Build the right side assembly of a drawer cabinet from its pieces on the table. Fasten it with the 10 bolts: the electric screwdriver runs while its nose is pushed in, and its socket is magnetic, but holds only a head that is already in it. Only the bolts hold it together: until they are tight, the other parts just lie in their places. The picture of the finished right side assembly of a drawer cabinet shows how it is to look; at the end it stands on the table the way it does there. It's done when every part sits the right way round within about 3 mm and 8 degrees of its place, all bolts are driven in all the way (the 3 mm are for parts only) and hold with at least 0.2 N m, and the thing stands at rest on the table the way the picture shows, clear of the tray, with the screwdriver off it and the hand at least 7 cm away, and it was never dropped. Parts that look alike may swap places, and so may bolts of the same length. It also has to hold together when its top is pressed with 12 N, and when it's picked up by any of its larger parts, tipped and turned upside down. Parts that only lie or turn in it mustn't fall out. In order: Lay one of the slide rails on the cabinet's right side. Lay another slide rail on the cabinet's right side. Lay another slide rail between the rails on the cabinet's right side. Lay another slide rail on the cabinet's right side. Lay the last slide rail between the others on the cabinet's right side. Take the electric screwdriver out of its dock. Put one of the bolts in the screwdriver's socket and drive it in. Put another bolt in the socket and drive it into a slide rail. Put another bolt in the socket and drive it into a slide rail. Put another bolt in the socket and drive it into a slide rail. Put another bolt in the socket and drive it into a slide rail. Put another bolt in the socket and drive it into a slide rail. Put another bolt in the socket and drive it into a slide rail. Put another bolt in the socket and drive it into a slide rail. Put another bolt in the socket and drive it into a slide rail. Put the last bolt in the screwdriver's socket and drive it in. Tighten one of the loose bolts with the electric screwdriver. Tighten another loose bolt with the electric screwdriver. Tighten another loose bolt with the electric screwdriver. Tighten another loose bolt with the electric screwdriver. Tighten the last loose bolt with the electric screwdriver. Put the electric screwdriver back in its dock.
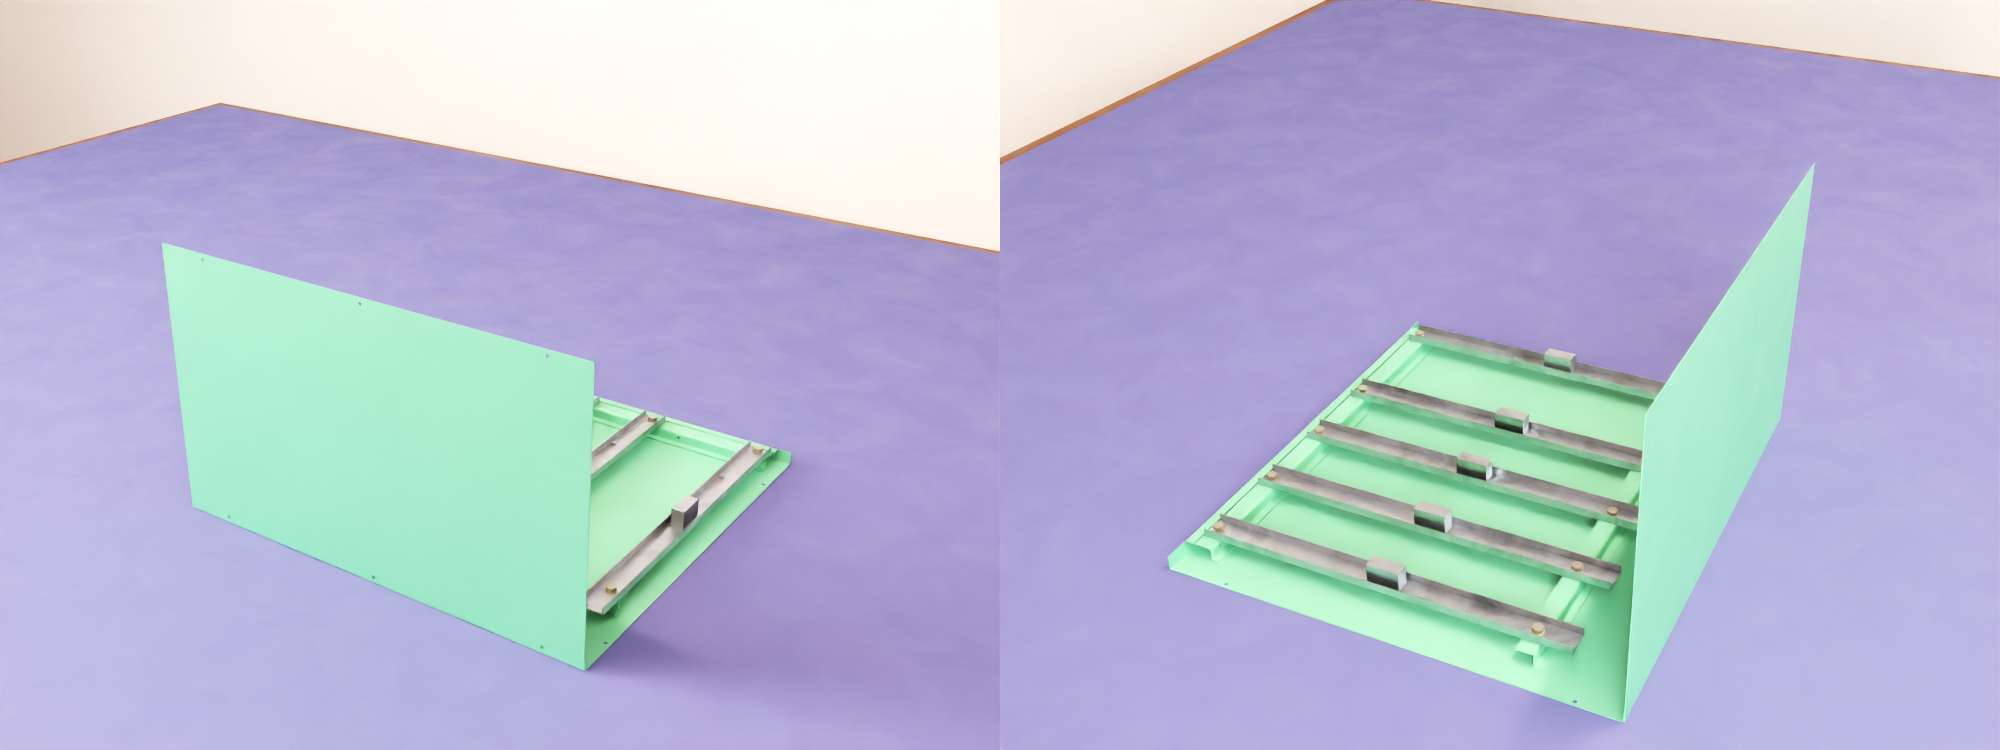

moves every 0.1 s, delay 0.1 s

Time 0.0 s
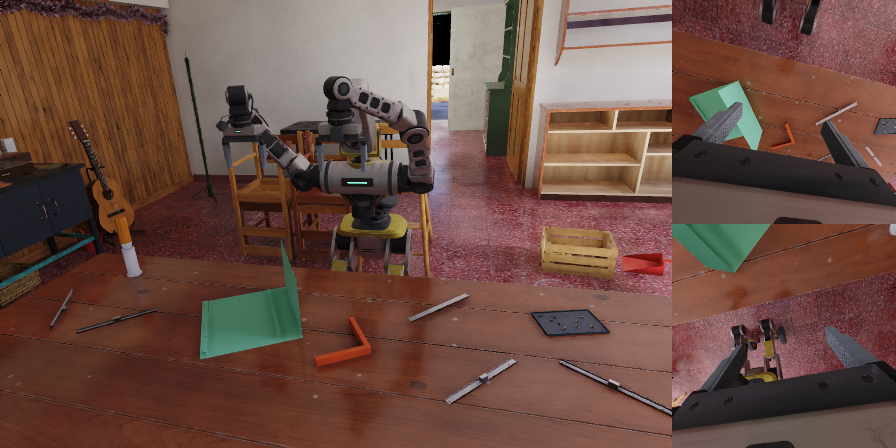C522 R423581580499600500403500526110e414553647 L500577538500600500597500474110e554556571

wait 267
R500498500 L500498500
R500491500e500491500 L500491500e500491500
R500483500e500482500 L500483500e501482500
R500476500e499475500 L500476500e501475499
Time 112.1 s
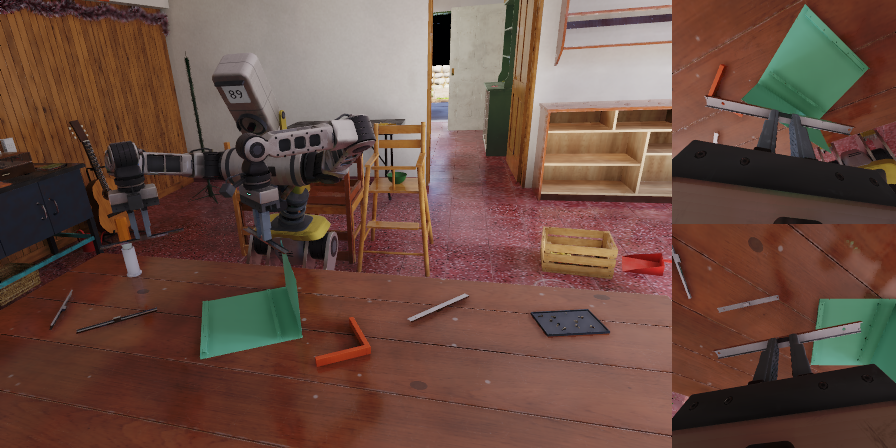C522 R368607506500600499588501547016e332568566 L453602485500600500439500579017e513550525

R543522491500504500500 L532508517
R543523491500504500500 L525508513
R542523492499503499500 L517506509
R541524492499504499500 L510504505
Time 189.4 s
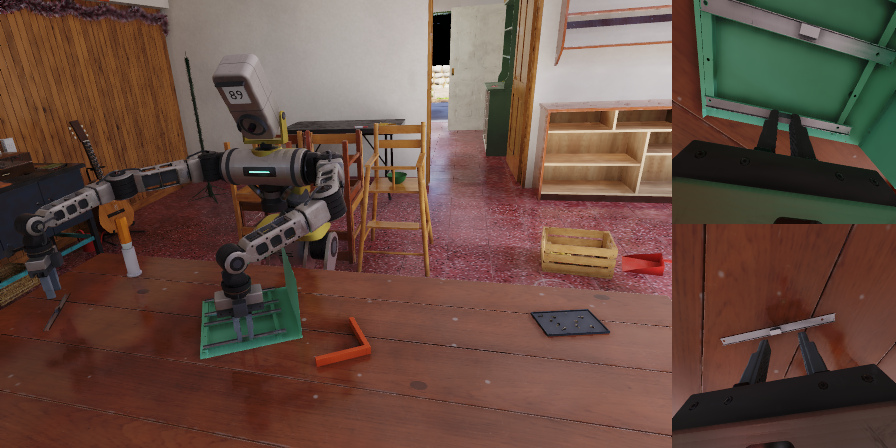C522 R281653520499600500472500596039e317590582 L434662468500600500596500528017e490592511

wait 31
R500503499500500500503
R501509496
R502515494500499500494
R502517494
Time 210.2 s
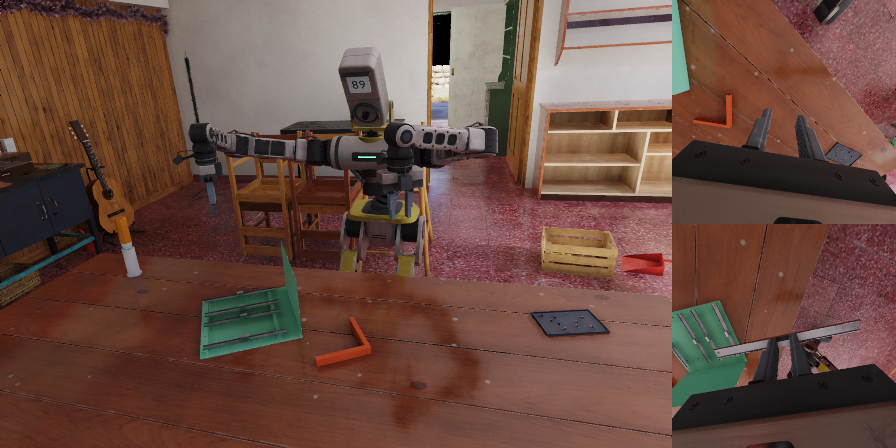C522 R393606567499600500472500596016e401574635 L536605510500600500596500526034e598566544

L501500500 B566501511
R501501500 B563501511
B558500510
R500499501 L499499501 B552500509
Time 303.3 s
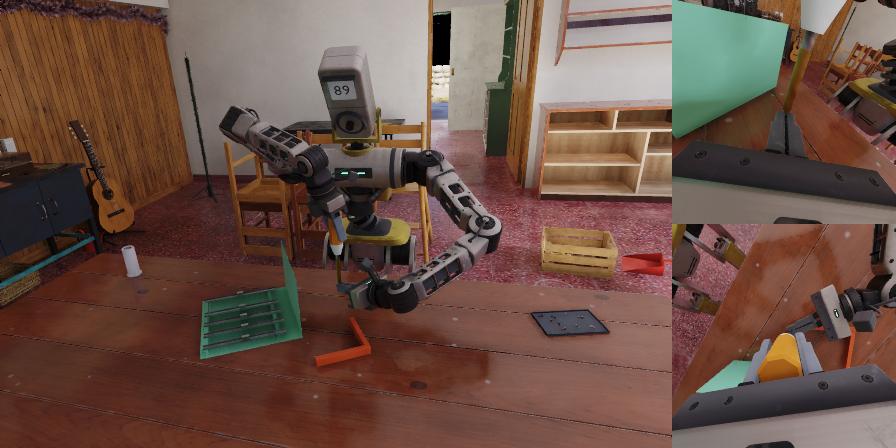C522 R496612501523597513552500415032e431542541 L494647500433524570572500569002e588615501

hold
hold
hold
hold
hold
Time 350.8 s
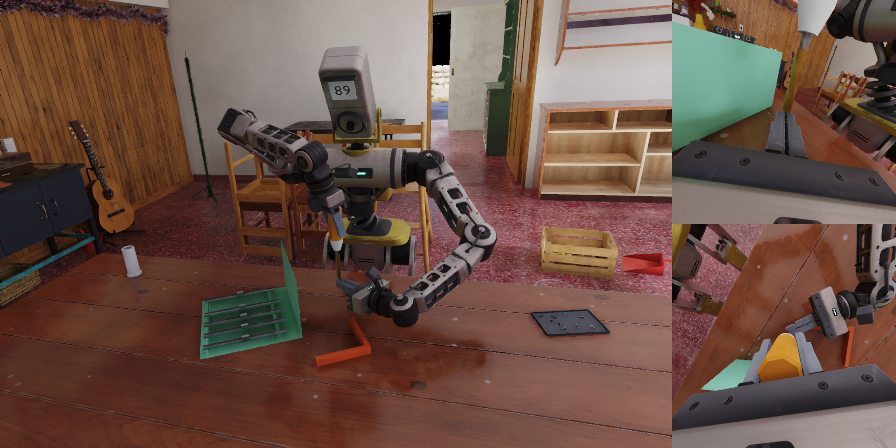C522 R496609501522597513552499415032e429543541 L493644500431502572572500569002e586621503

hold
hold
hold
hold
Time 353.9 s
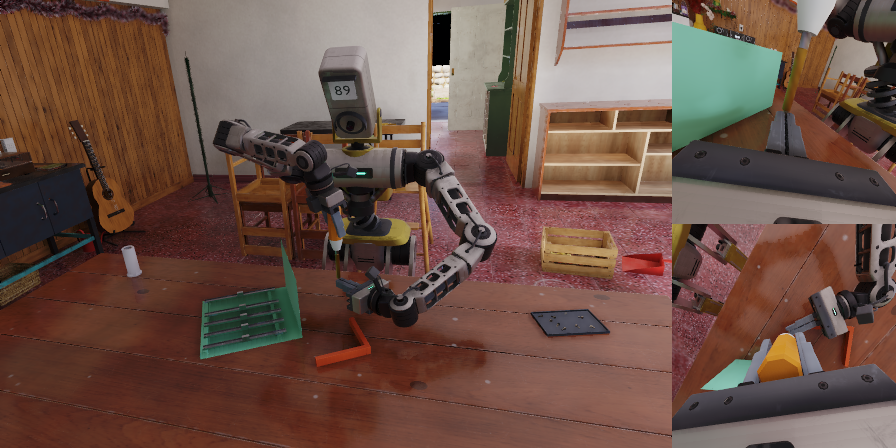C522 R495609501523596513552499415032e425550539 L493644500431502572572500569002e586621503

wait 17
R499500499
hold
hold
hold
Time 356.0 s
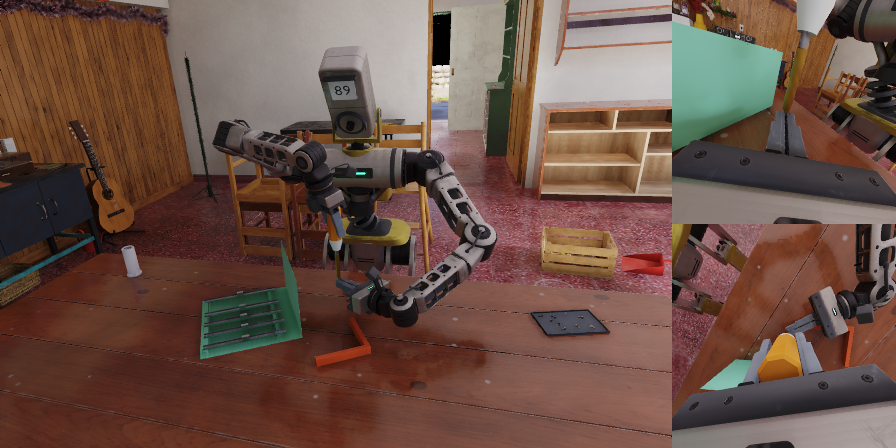C522 R495609501523596513552499414032e425550538 L493644500430502572572500570002e586621503

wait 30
R500501500
R500503501
R500505501
R500506500
R500505500
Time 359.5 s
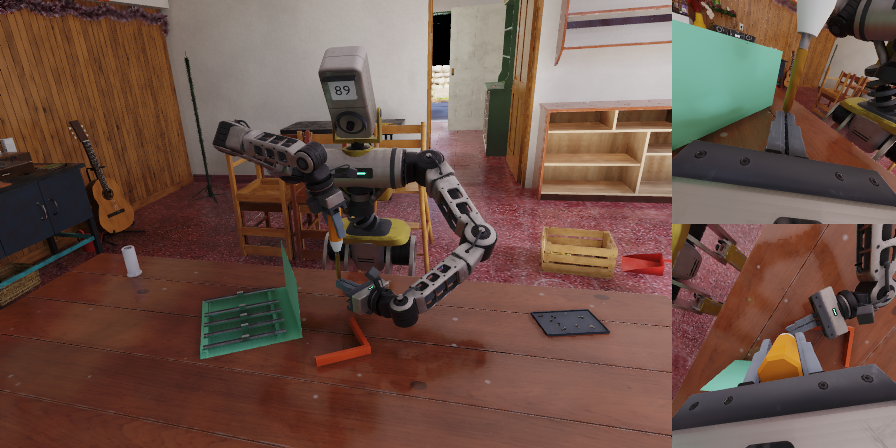C522 R495610501523596513552499414032e425550538 L493645500431503572572500569002e586621503

R500504500
R500503500
hold
R500501499
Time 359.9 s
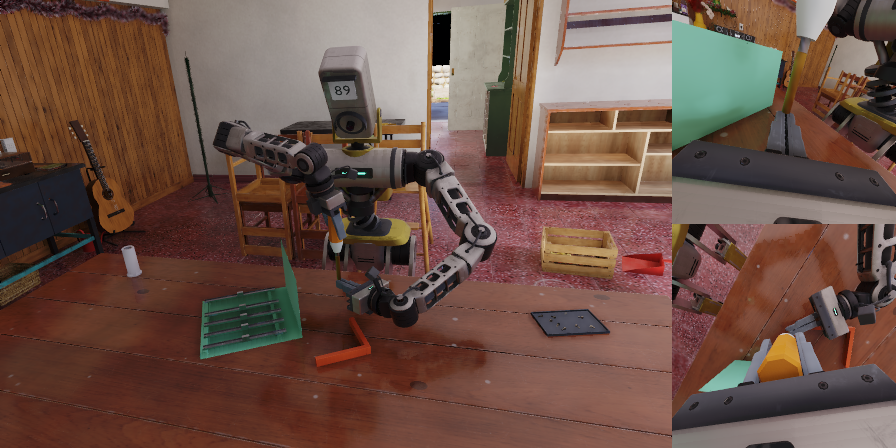C522 R495611501523596513552499414032e426551538 L493645500431503572572500569001e586621503

R500497500
R500495500
hold
R500498500
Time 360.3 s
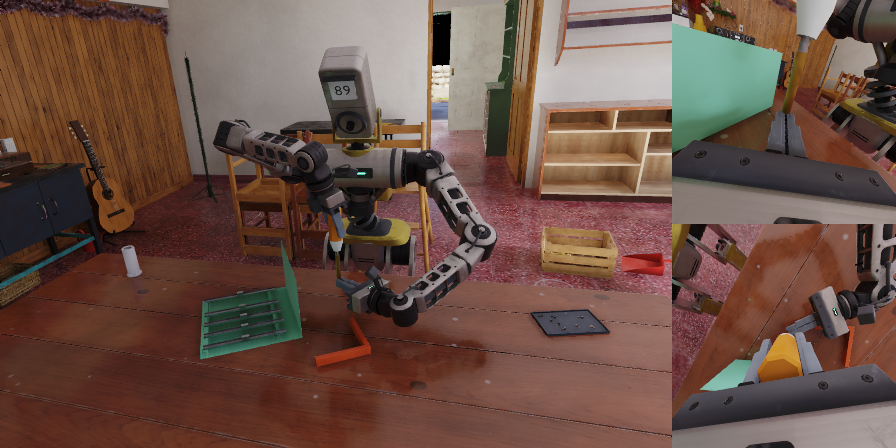C522 R495610501523597513552499414032e426550538 L493644500431502572572500569001e586621503

R500498500
hold
hold
hold
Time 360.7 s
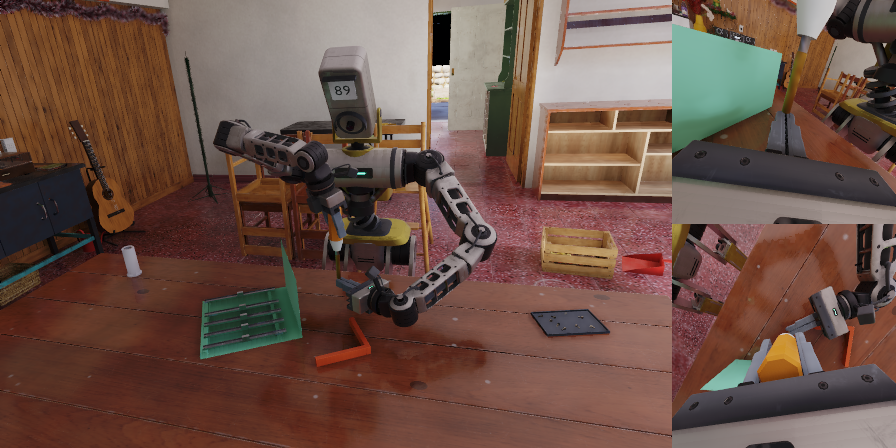C522 R495610501523597513552499414032e426550538 L493644500431502572572500569001e586621503

hold
hold
hold
hold
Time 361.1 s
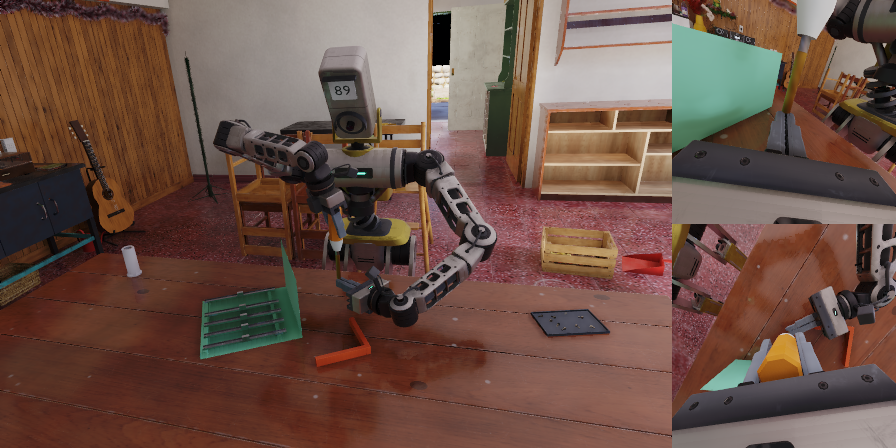C522 R495610501523597513552499414032e426550538 L493644500431502572572500569002e586621503

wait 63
L500502500500500500514
L500502500500500500512
hold
L500499500
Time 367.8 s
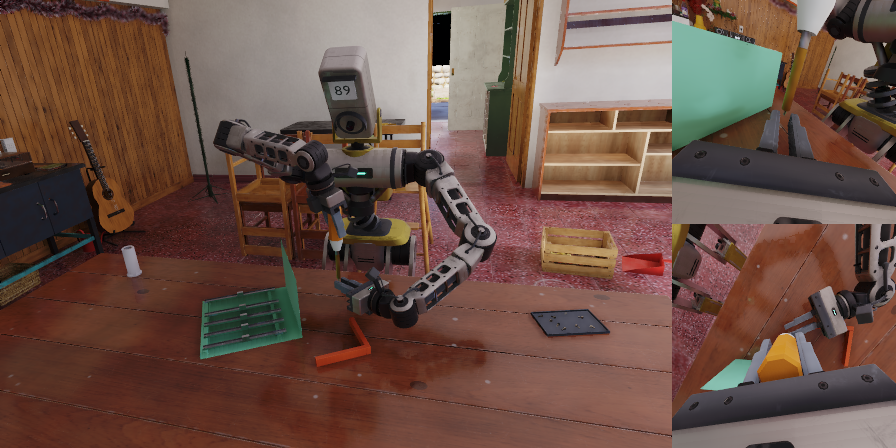C522 R495609501522597513552499414032e426550538 L493644500431501572572500569014e586622503

R500497500 L501499499
R500493501 L504500496
R498490506500501500500 L507500494499500498500
R492491518500503500500 L510501495495500495500
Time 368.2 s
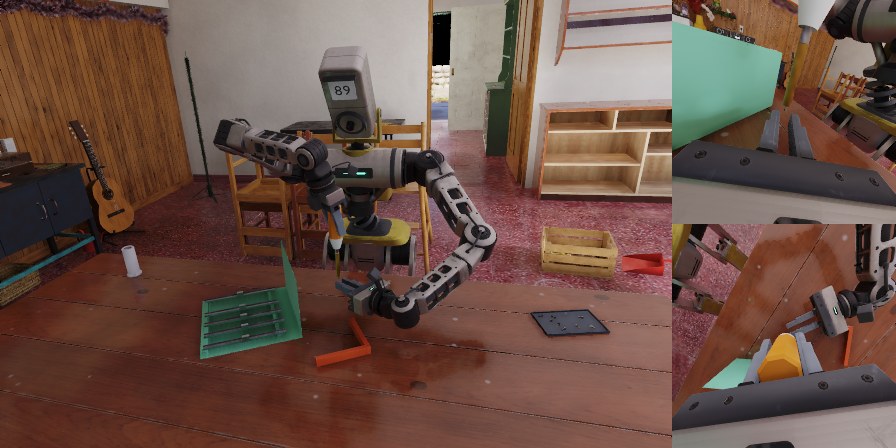C522 R495607502522597512551499414032e425549539 L495644499431503572572500569014e586621503

R485494530500507500500 L515503497490500491500
R479497538500511500500 L524505496484500484500
R476499540501514500500 L534507494478499478495
R473499539501516500500 L543508492475497476500e539458505
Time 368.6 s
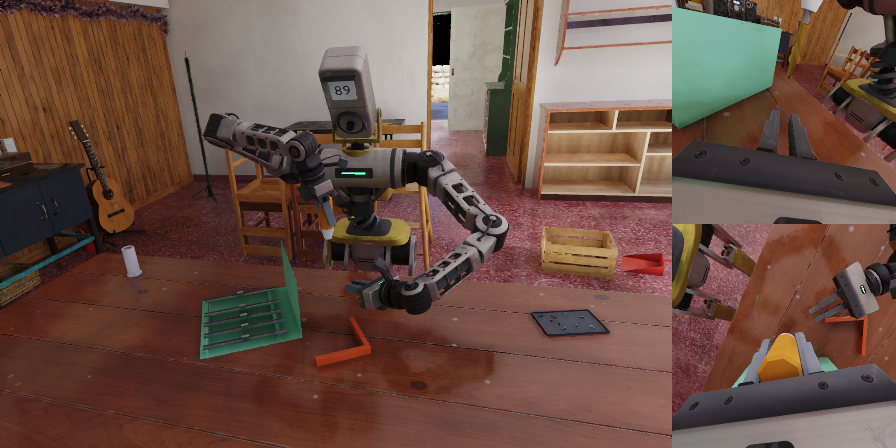C522 R487606517524597509538499407032e413546552 L505647497434534567572500570014e597610503

R471500538501517500500 L547508490476492474500
R468500535501517500500 L548508488478483472504
R465501532501516500500 L548508488480475470500
R462501528500516500500 L549506488483469468500
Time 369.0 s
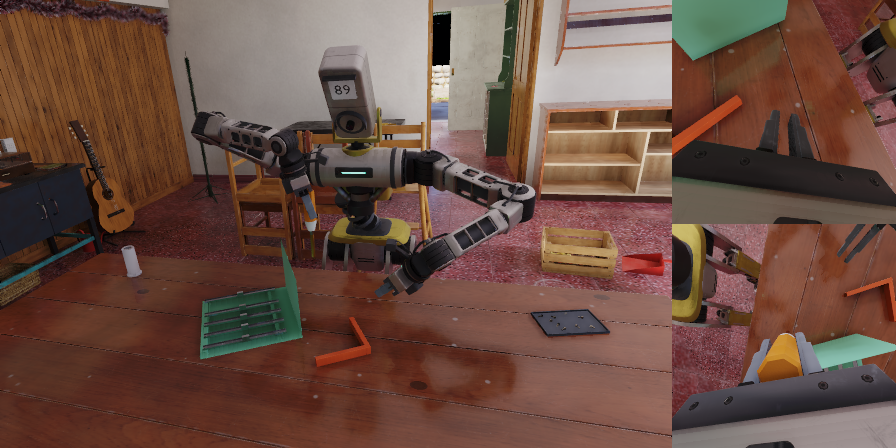C522 R474606532527596503514499401032e399548571 L526650492447577535553498585008e615594511

R459502525500517501500 L551505488486466467500
R455503520501517501500 L552505489490465465500
R453504514501516501500 L553504491495464467500
R451505508501516500500 L552502492500464473500
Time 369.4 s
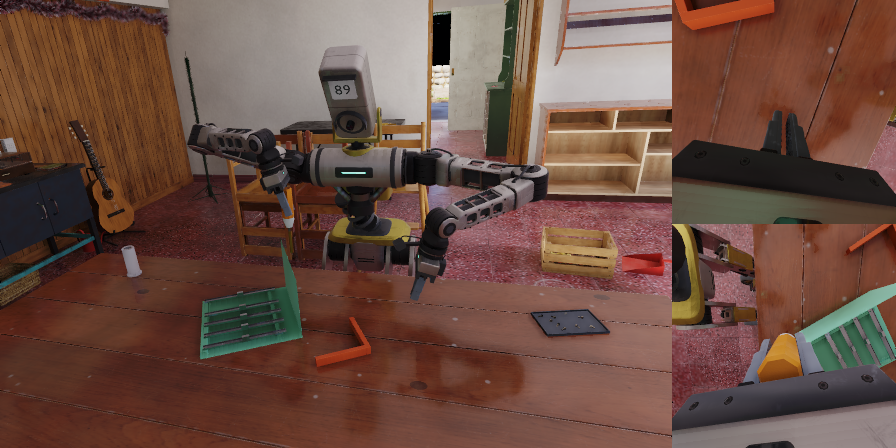C522 R458608540526596497492499400032e390558587 L545652488477597503510499600008e622588517

R451505502500517500500 L551502494502464481500
R450505496500517501500 L549502495503464489500
R450505490501517501500 L548502496502464496500
R452507484501517501500 L547502496501464499500
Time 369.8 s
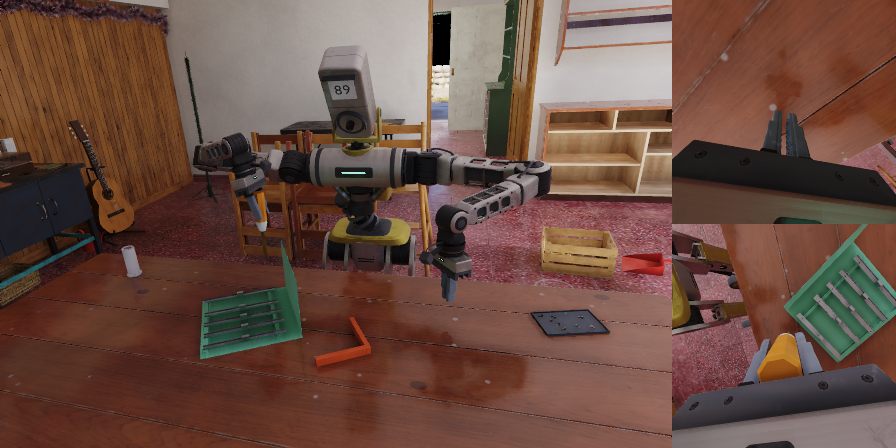C522 R437610541525596490468499405032e385576603 L566652485499600500457500590008e626586522

R454508480500517501500 L547503496501464499500
R455508477500517501500 L546503496501464499500
R457509474500517500500 L546503497500464499500
R459510470500517500500 L546503497500465500500
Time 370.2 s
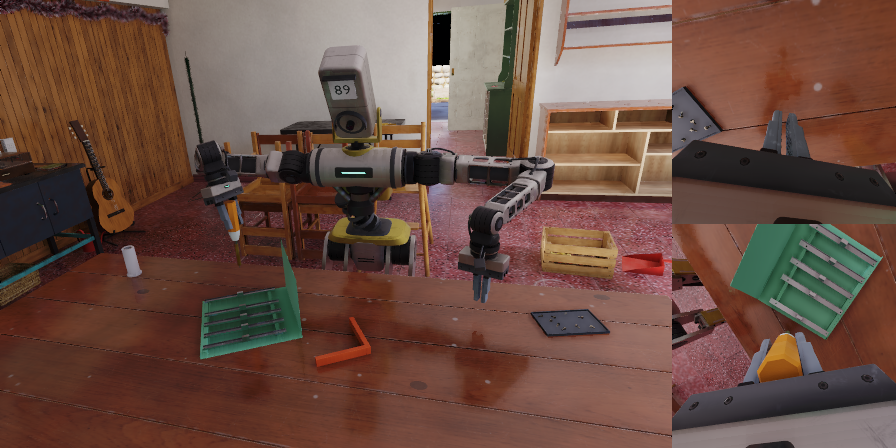C522 R418614532522596485445500416032e385582607 L586653484500600501416499555008e633587535

R461511468501516501500 L546503496500465500500
R464512466501515501500 L546503495500464500500
R470514468500514501500 L546503495500464499500
R478517475499510501500 L546503495500465499500
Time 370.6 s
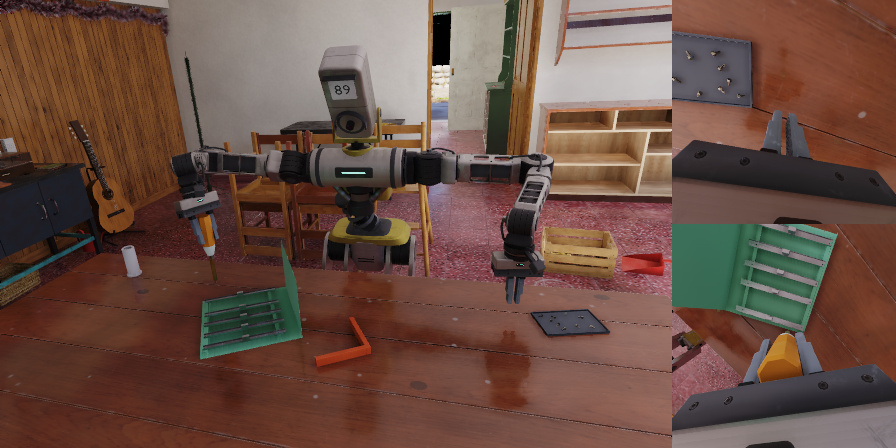C522 R401620517518596480426500433032e384577599 L609655482499600501400499497008e637587546

R485517484500506501500 L545503495500465500500e503504511
R492513493e500499495 L546504496499465500500
R497507498 L546505496500465499500e501502505
R499502500 L544507496500466499500
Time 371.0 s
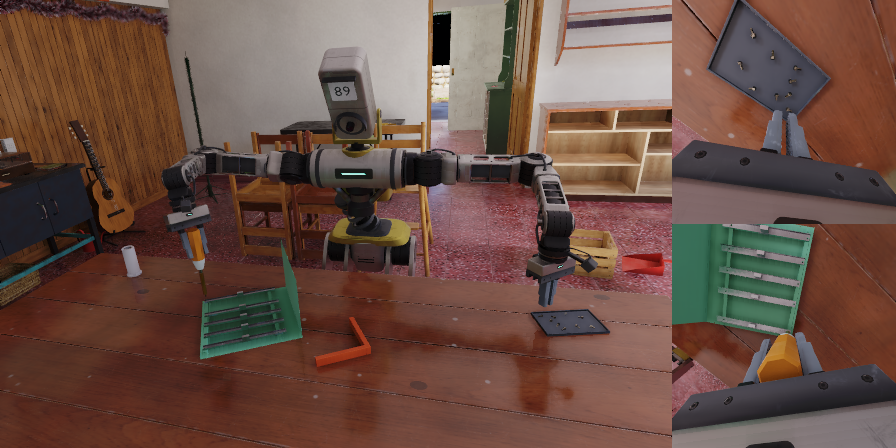C522 R397625513516596479422500437032e384577596 L626656480499600500412499453008e638588549

R500502500 L539509496500470500500
R500499500 L532509496500479500500
L522511498500488499500
L511510499500495499500
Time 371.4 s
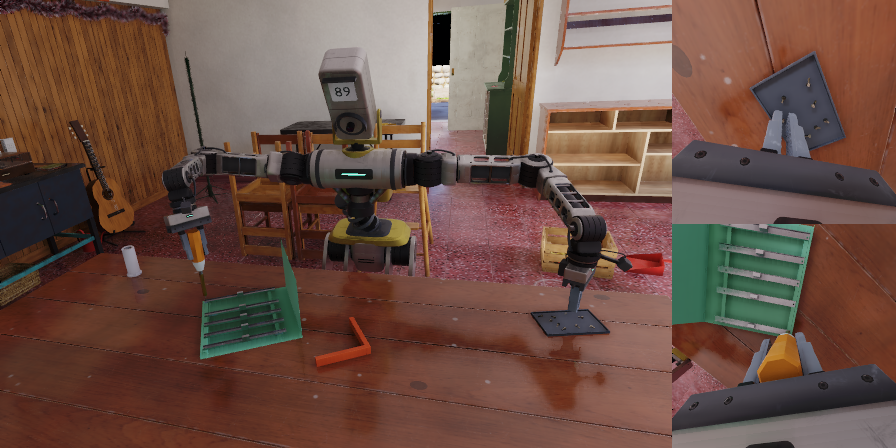C522 R397626513516597480422500437032e384578596 L642661478499600501438500422008e638588547

L503508500
hold
L499502500
hold
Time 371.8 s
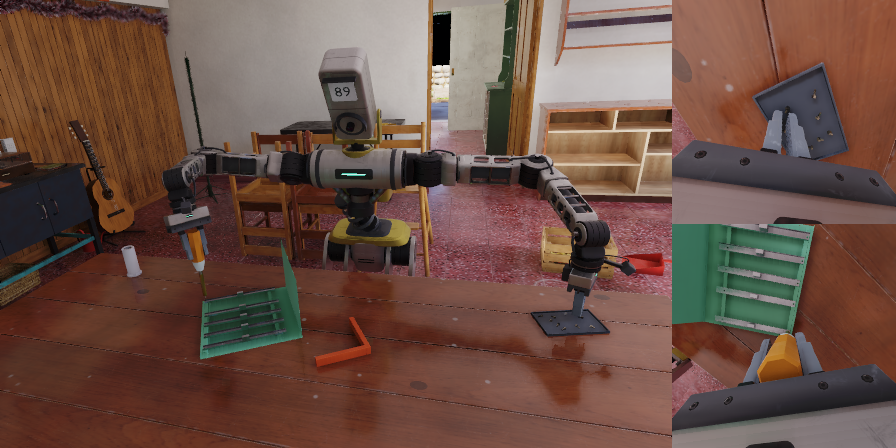C522 R397626513516597480422500437032e384578596 L643663478499600501438500421008e638589547

L500500500
hold
hold
hold
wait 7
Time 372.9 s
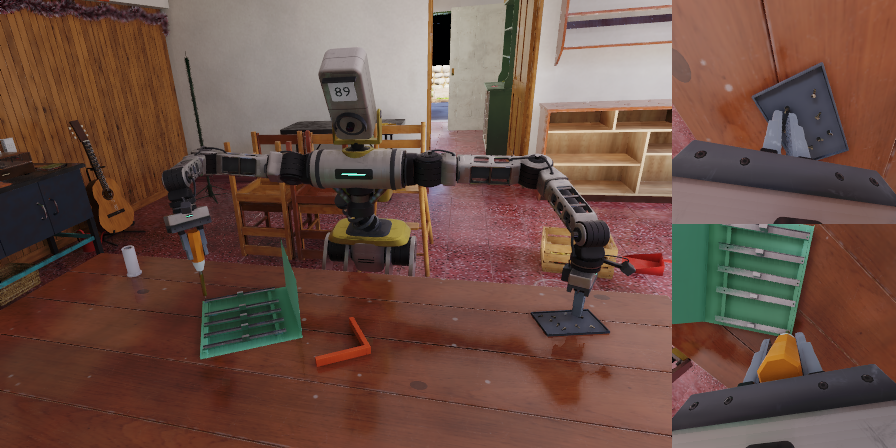C522 R397626513516597480422500437032e384578596 L643663478499600501438500421008e638589547

hold
hold
hold
hold
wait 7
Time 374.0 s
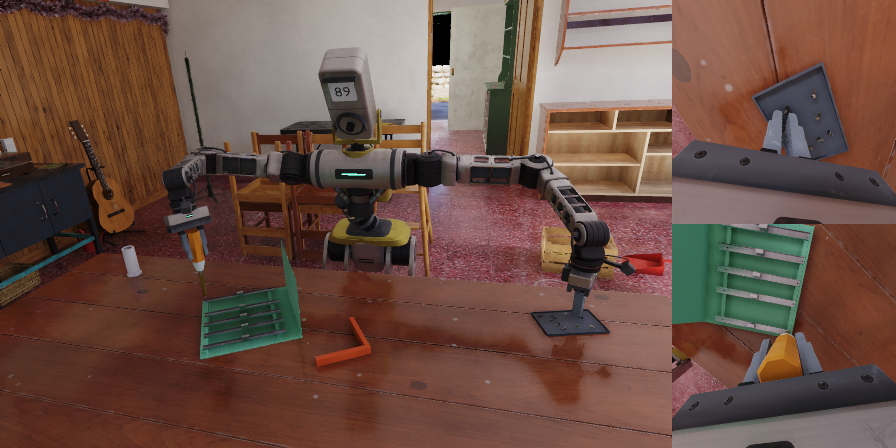C522 R397626513516597480422500437032e384578596 L643663478499600501438500421008e638589547

hold
hold
hold
hold
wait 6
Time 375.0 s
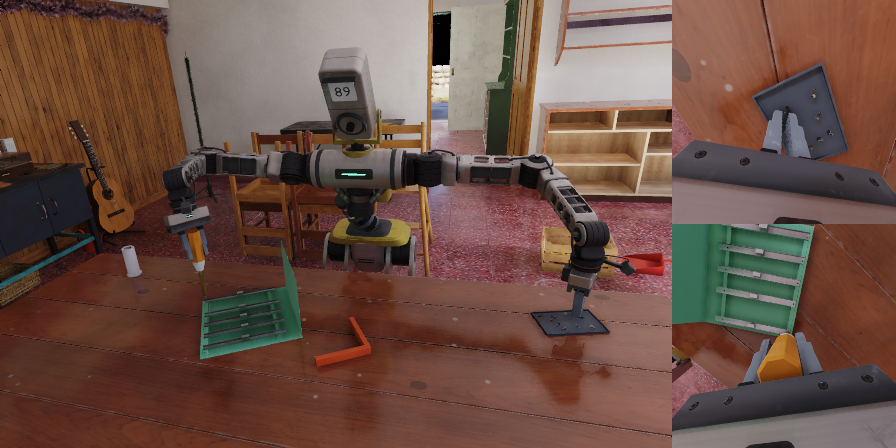C522 R397626513516597480422500437032e384578596 L643663478499600501438500421008e638589547

hold
hold
hold
hold
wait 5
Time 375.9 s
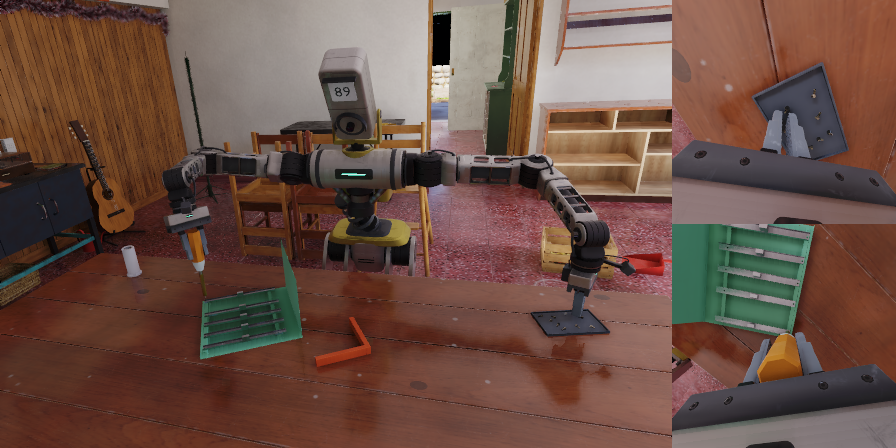C522 R397626513516597480422500437032e384578596 L643663478499600501438500421008e638589547

hold
hold
hold
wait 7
R500501501
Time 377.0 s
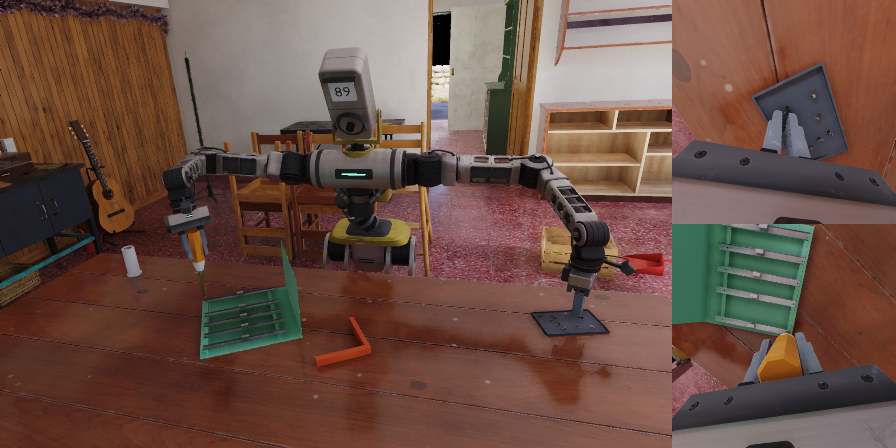C522 R397626513516597480422500437032e384578596 L643663478499600501438500421008e638589547

R500502501
R499503501
R499502501
hold
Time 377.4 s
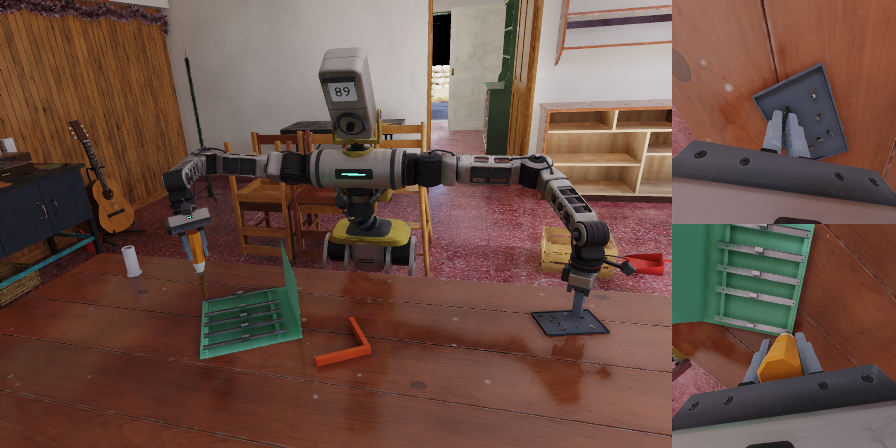C522 R396628514516597480422500437032e384578597 L643663478499600501438500421008e638589547

hold
R500499500
hold
Re499507500
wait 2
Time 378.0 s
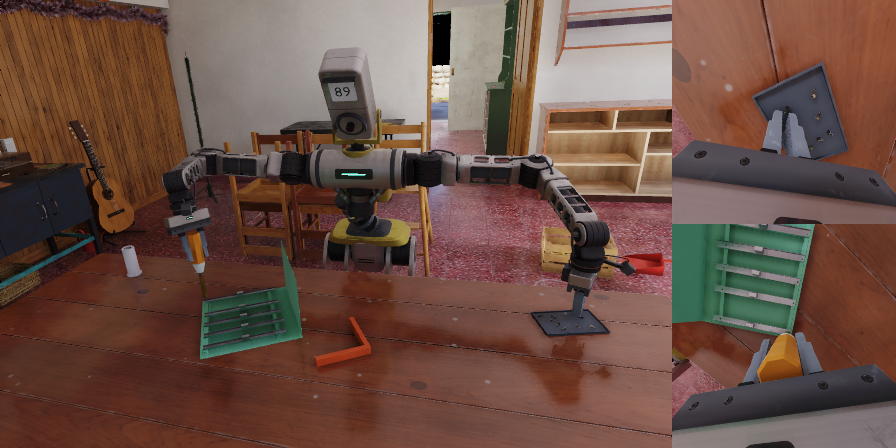C522 R396628514516597479422500437032e384580597 L643663478499600501438500421008e638589547

hold
hold
R500500500
R500501500
R500502501
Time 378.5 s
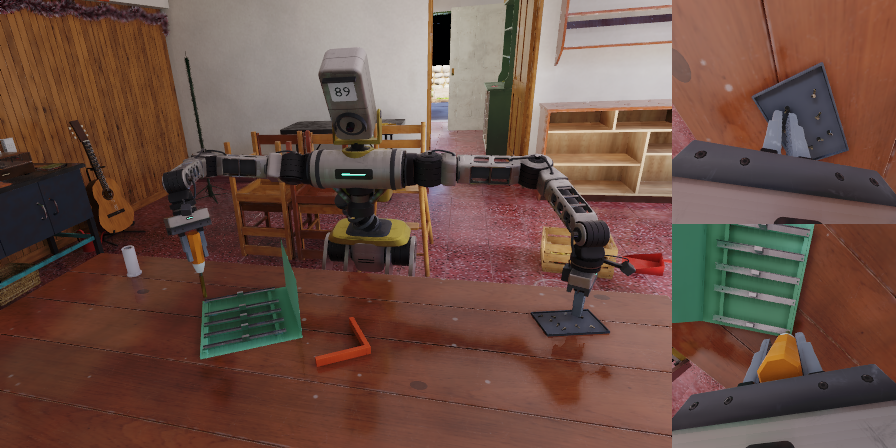C522 R396628514516597480422500437032e384580597 L643663478499600501438500421008e638589547

R500502501
hold
R500501500
R500501500
